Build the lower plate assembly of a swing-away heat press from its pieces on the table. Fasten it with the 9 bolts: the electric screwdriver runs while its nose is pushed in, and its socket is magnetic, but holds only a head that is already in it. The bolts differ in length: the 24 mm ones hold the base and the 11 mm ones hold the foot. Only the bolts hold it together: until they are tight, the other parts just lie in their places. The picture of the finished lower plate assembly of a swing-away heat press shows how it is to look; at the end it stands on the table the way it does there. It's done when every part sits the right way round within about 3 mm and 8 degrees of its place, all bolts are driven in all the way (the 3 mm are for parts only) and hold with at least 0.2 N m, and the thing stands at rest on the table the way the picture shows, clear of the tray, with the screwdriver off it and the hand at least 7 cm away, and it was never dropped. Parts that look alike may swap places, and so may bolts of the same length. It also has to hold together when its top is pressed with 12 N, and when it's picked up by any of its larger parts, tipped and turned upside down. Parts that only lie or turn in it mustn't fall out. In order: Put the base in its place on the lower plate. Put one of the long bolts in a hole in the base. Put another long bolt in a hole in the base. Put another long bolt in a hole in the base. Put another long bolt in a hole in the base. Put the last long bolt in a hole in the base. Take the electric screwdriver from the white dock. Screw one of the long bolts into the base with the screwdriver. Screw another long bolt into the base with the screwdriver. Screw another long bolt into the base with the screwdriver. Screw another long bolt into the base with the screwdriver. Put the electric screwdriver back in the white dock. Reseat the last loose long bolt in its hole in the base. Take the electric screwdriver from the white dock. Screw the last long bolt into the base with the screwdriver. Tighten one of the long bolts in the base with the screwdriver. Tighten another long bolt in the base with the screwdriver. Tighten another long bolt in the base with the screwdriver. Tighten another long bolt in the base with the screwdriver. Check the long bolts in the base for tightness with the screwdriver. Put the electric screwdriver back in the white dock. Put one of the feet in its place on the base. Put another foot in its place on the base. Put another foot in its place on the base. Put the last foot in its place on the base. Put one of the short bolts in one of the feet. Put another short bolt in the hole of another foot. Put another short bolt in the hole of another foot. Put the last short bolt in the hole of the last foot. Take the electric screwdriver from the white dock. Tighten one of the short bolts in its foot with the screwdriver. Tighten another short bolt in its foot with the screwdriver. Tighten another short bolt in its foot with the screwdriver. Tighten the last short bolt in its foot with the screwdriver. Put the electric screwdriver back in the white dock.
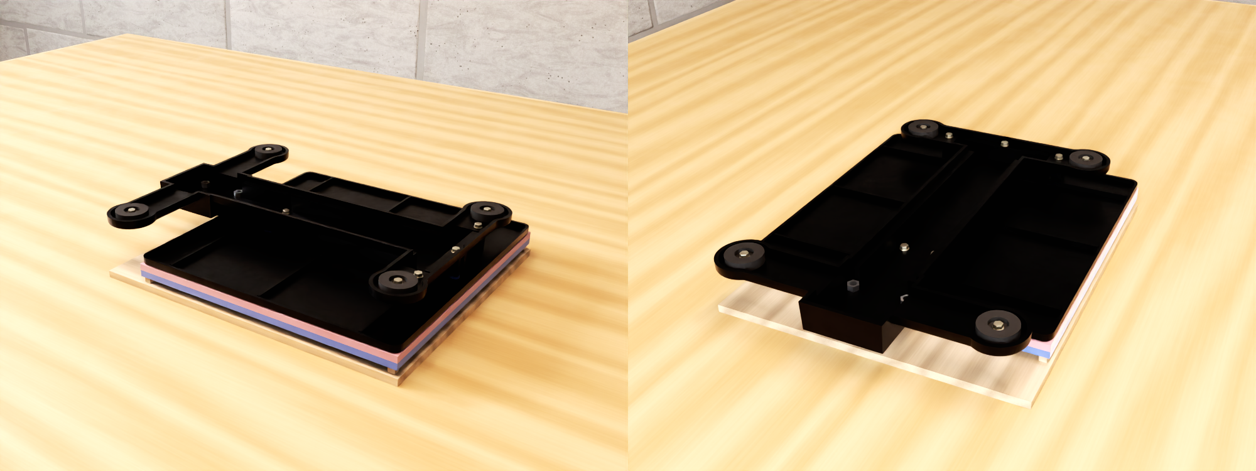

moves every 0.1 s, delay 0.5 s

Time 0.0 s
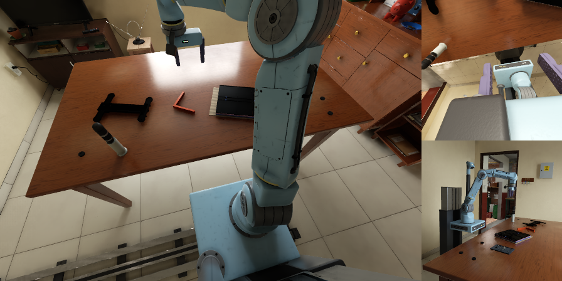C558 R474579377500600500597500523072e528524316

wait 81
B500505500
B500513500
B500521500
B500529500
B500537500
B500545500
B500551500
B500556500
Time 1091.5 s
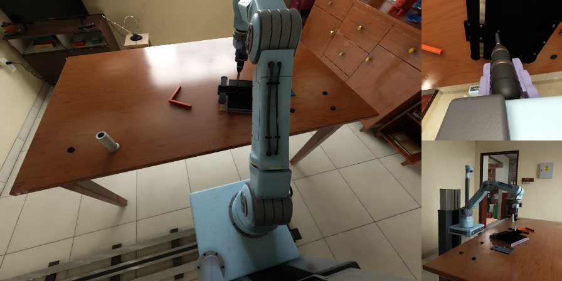C558 R531604424500600500597500523032e533543344

R474491498
R464488497
R456486496
R451485497
R449485497
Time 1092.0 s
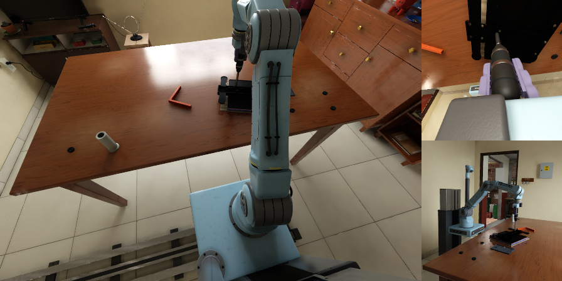C558 R528603424500600500597500523032e532543343

R450486497
R454493496
R461503497
R477515498
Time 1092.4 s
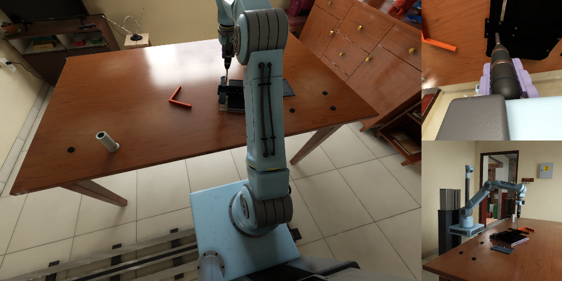C558 R510598423500600500597500523032e523543343

R492524499
R499523499
R500515499
R500507499
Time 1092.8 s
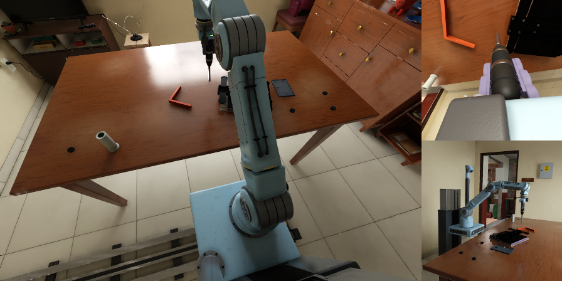C558 R490595422500600500597500523032e513547344

R500502500
hold
R500499500
hold
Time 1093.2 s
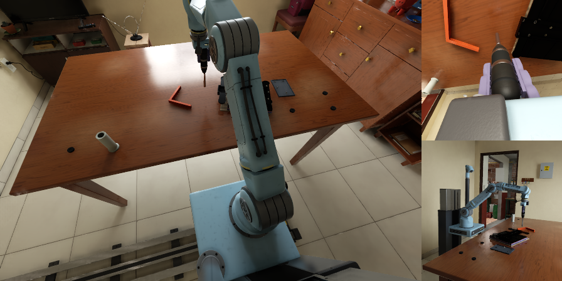C558 R488605421500600500597500523032e512547344

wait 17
R501499500
R506497500
R514495501
R527491501
R539489502
R547486503
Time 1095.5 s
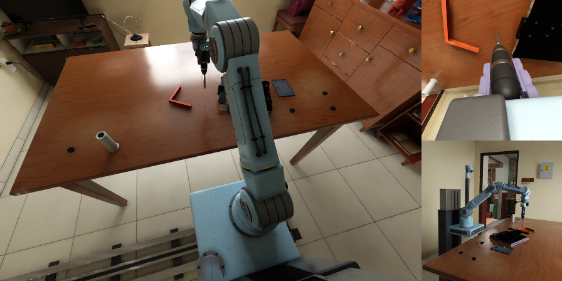C558 R488605421500600500597500523032e513547344

R548486504
R549485504
R549487503
R545495503
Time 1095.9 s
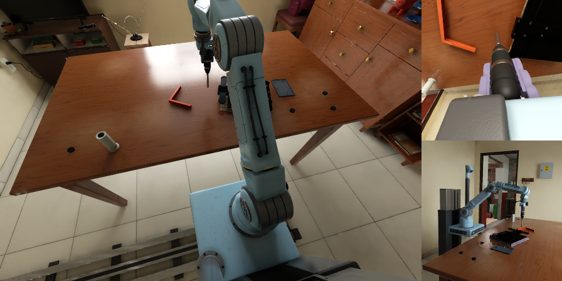C558 R496603422500600500597500523032e518544343

R536506502
R520517502
R507523500
R500521500
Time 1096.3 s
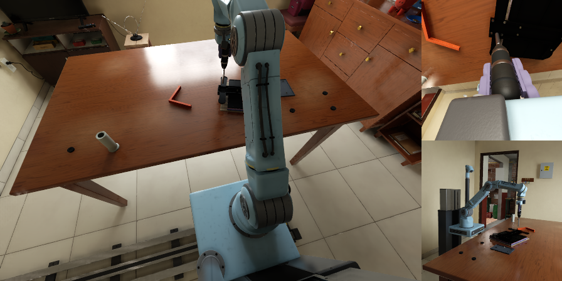C558 R520596423500600500597500523032e528542342

R500514500
R500506500
R500502500
R500499500
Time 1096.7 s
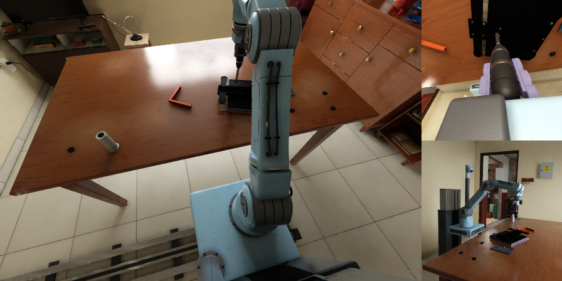C558 R530603424500600500597500523032e532542343

hold
hold
hold
hold
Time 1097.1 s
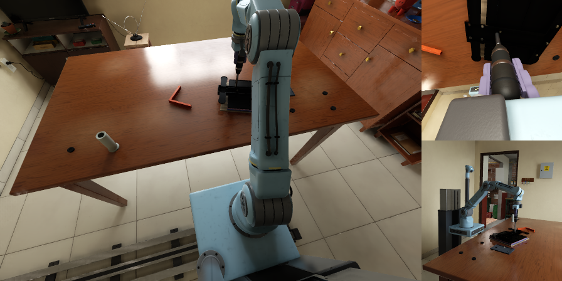C558 R530607424500600500597500523032e532543344

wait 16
R501499500
R504500500
R507501500
R508503500
R506504501
R503505500
R500505500
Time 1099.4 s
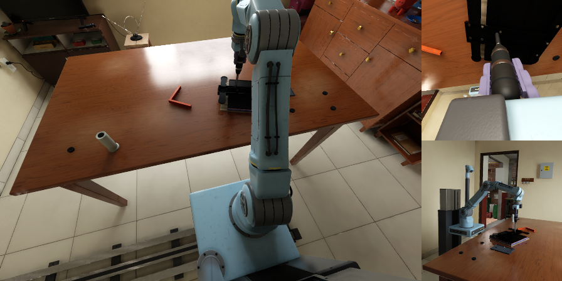C558 R531607424500600500597500523032e533543344

R500503500
R500502500
hold
hold
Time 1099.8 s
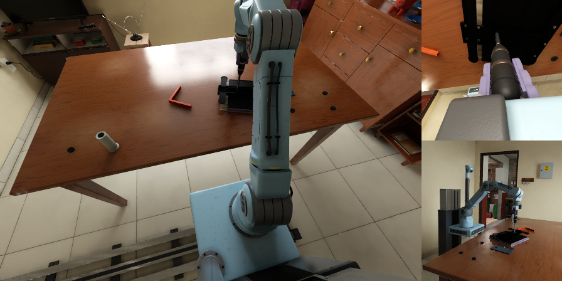C558 R533609424500600500597500523032e534543344

hold
hold
hold
hold
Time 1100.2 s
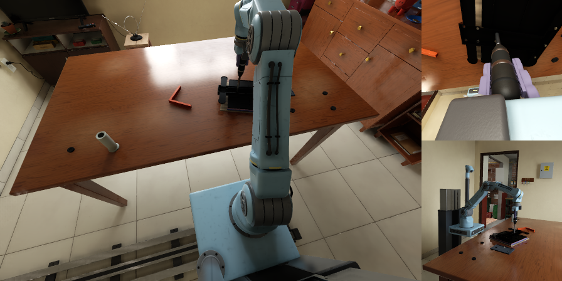C558 R533610425500600500597500523032e534544344

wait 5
R500501500
R500503500
R500505500
R500505499
R500507500
R500505500
hold
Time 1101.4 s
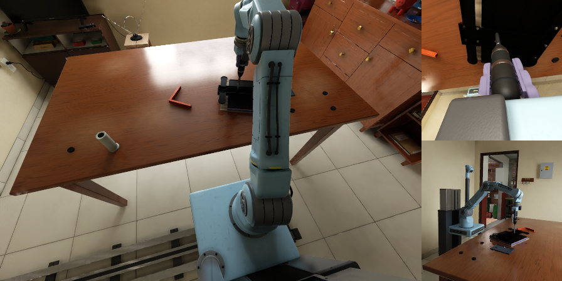C558 R533611425500600500597500523032e534544345

R500504500
R500505500
hold
R500505500
